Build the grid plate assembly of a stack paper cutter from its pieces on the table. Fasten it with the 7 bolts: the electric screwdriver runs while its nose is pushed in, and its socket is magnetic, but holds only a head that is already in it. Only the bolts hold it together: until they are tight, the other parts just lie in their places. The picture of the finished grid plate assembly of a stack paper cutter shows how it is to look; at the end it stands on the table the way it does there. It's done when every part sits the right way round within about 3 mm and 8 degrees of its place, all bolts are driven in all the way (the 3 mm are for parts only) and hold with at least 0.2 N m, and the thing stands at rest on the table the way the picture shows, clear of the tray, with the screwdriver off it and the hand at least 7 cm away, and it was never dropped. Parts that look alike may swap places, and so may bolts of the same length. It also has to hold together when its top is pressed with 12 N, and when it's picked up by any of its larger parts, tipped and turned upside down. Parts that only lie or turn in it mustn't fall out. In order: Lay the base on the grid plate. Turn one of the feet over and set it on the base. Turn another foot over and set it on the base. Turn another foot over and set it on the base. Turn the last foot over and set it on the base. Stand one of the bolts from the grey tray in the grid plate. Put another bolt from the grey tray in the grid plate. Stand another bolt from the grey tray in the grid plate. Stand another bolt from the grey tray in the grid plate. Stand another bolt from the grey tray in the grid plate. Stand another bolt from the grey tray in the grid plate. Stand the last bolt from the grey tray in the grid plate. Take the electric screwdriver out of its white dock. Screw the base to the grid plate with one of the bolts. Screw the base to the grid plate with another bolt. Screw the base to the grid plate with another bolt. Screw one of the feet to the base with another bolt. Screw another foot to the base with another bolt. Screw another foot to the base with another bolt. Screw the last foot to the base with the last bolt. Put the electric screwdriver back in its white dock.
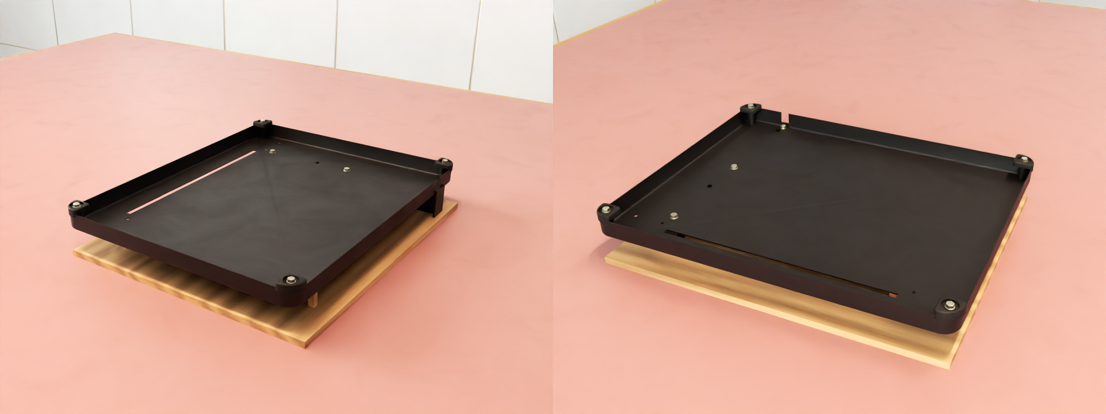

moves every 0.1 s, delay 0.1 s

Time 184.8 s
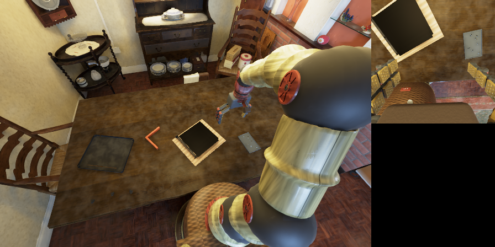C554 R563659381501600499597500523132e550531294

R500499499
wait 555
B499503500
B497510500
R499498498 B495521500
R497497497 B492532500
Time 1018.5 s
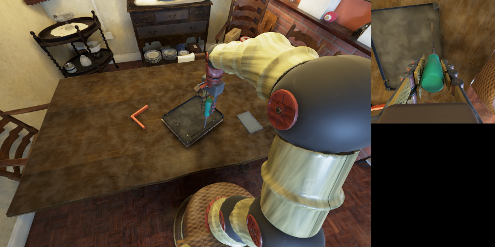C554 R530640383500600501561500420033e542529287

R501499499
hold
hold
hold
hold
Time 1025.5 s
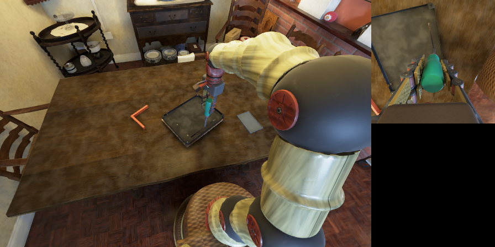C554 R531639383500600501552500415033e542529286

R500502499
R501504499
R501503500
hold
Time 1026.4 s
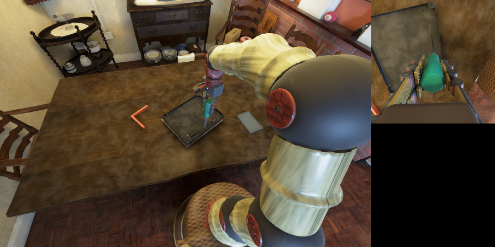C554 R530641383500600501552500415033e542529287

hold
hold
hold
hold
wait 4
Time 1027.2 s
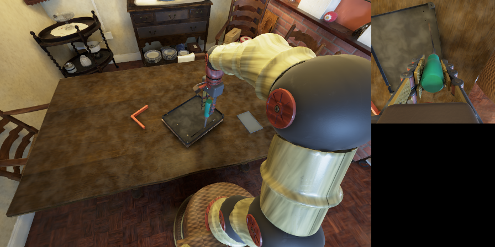C554 R531641383500600501552500415033e542529287

hold
hold
hold
hold
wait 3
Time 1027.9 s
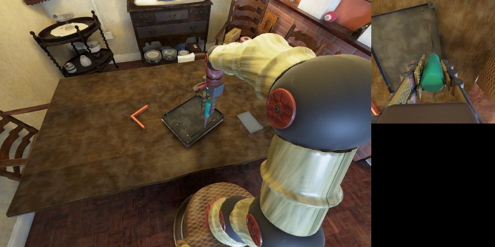C554 R531641383500600501552500415033e542529287

hold
hold
hold
hold
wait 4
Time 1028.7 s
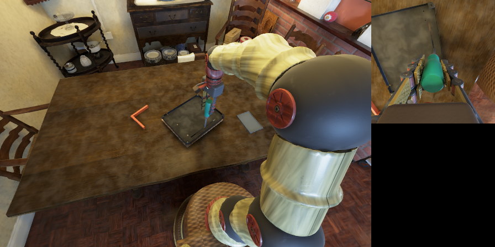C554 R531641383500600501552500415033e542529287

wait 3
R501497499
R501496498
R501495498
R502493499
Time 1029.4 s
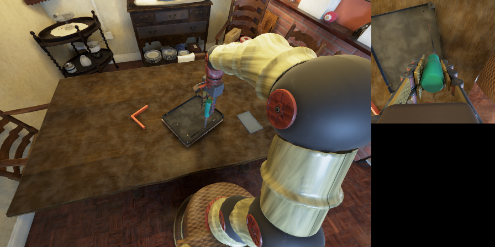C554 R531640382500600501552500415033e542529287

R502490499
R502485500
R503481501
R508477504
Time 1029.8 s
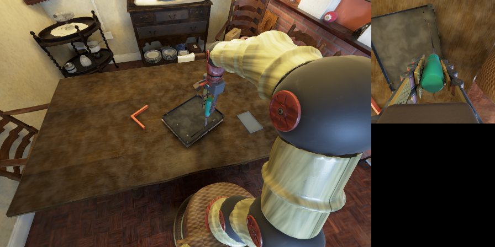C554 R531636383500600501552500415033e543529285

R516477509500501500500
R528480516
R537486521
R544491525
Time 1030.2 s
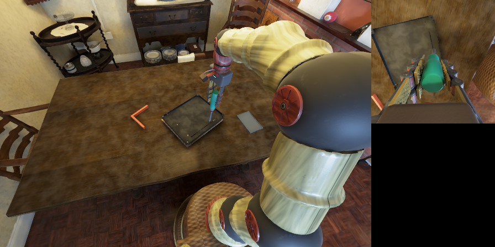C554 R539629388500600500552500414033e544528287

R545496526
R543498525
R535499521
R525498515
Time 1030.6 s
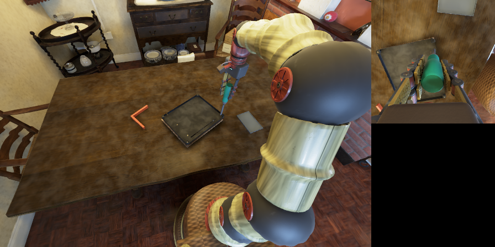C554 R556628398500600500551500414033e547530296

R514498508501499499500
hold
hold
R499497499
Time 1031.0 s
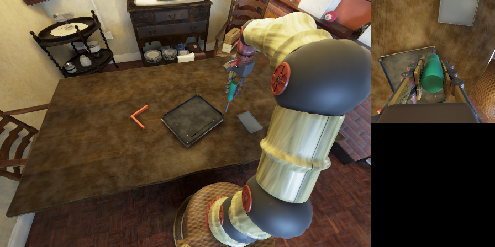C554 R561628401500600500552500415033e549531300

hold
hold
hold
hold
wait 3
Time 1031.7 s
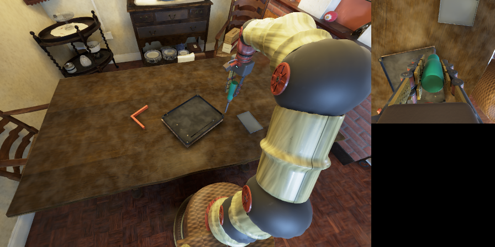C554 R561628402500600500552500415033e549531300

hold
hold
hold
hold
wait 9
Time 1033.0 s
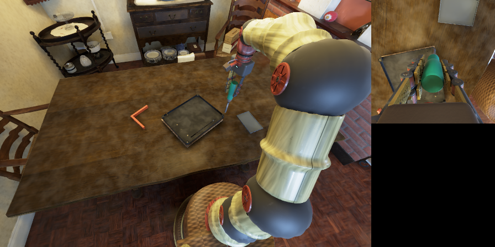C554 R561628402500600500552500415033e549531300

hold
hold
hold
hold
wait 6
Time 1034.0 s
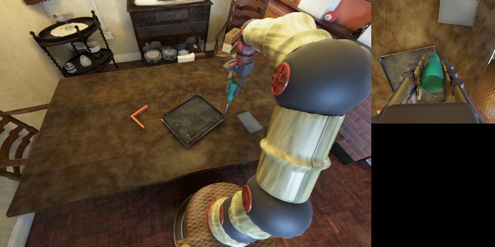C554 R561628402500600500552500415033e549531300

hold
hold
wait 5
R498502498
R496508498
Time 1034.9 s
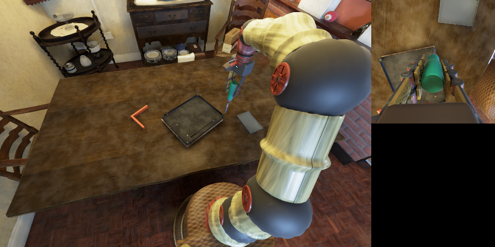C554 R561628402500600500552500415033e549531300

R495511498
R497507498
hold
hold
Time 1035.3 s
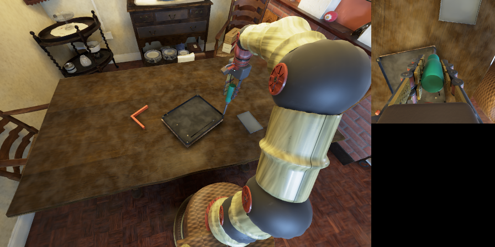C554 R560632401501600500552500415033e549532301

hold
hold
hold
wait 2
R499498499
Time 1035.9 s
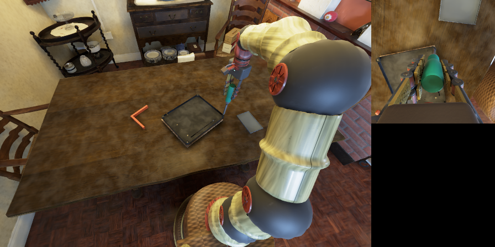C554 R560632401500600500552500415033e549532301

R499502499
R499505499
hold
hold
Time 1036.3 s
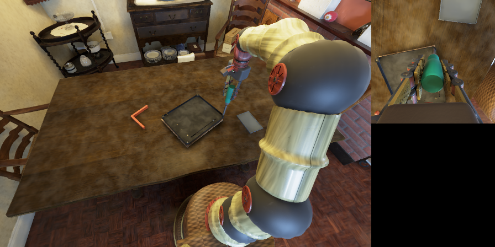C554 R559634401501600500552500415033e549532301

R500499499
hold
hold
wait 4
R500499499
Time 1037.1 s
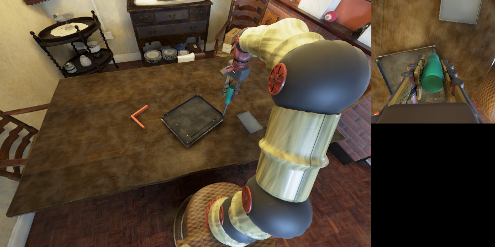C554 R559634401501600500552500415033e549532301

R500500499
hold
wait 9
R500498498
R501499498
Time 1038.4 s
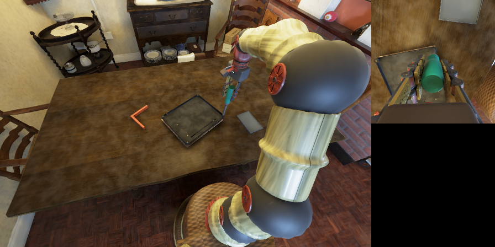C554 R559635401500600500552500415033e549532301

R501500498
hold
hold
hold
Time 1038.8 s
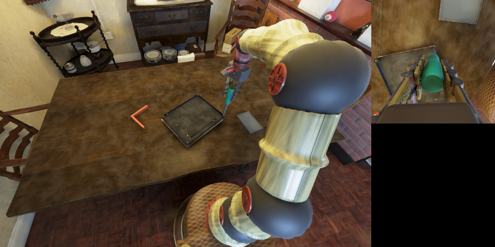C554 R560635401500600501552500415033e549532301

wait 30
R500499499
R500500499
R500501499
R500502499
hold
hold
hold
hold
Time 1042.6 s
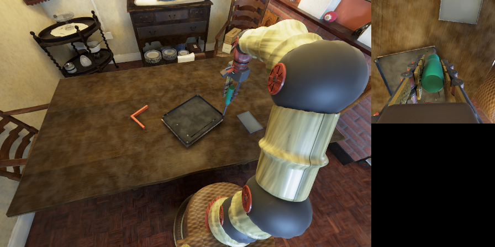C554 R560636401500600500552500415033e549533302

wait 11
R500502499
hold
hold
R500502499
hold
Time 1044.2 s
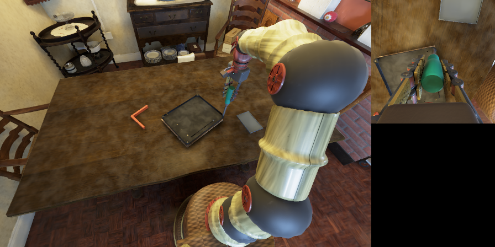C554 R560636401500600500552500415033e549533302

hold
R500503498
hold
hold
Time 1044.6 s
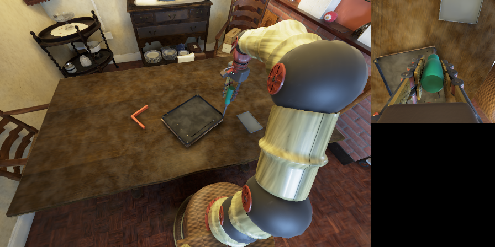C554 R560636401501600500552500415033e549533302

hold
hold
hold
R500502499
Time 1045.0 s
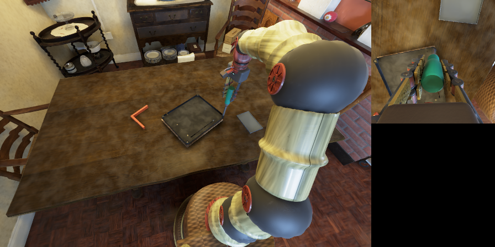C554 R560636401501600501552500415033e549533302

R500503499
hold
hold
hold
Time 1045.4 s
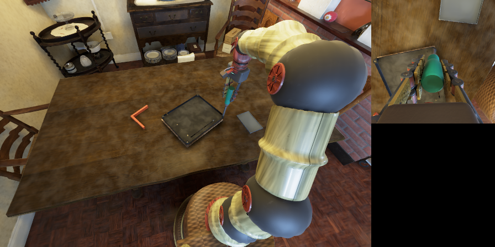C554 R560636401501600500552500415033e549533302

hold
hold
hold
hold
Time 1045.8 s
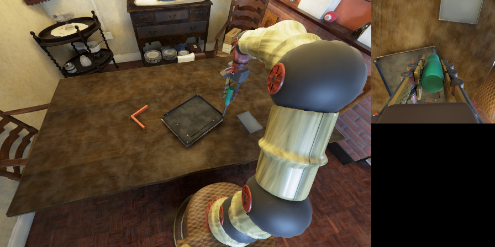C554 R560636401501600500552500415033e549533302

R501503499
hold
hold
R500502498
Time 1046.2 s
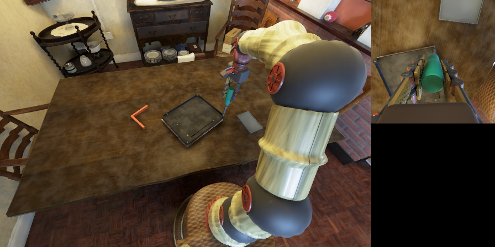C554 R560637401500600500552500415033e549533303

hold
hold
R500503499
hold
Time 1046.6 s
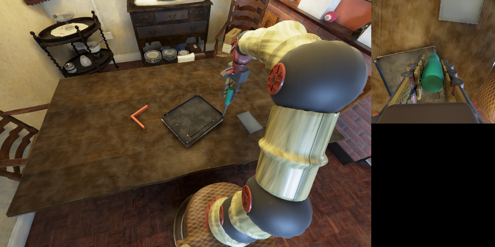C554 R560637401500600501552500415033e549533302

R500502499
hold
hold
R500503499
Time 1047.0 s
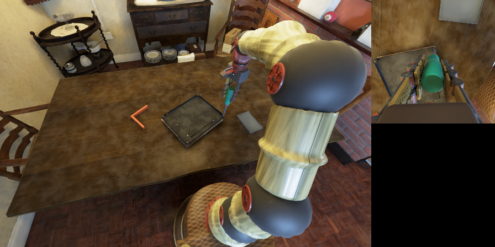C554 R560637401500600500552500415033e549533303

hold
hold
hold
hold
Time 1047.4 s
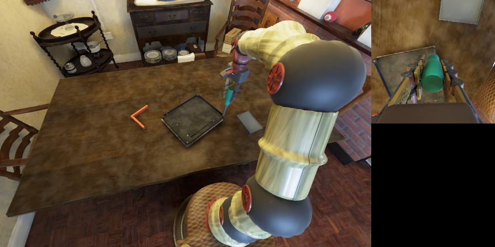C554 R560637402501600500552500415033e549533303

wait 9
R500501498
R501484498
R502462497
R502461497
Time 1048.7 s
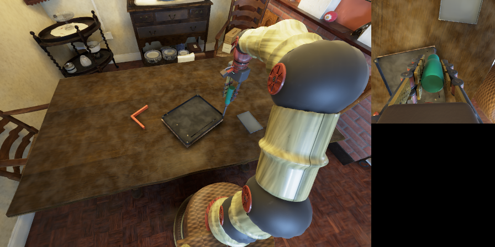C554 R560634401500600500552500415033e549533301

R501477497
hold
hold
hold
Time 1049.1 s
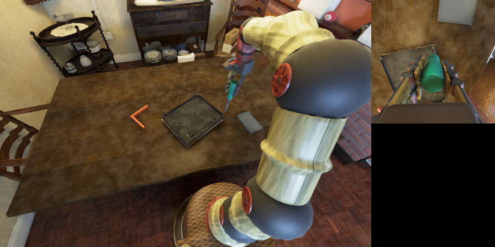C554 R560626401500600500552500415033e549531299

R500497498
hold
hold
hold
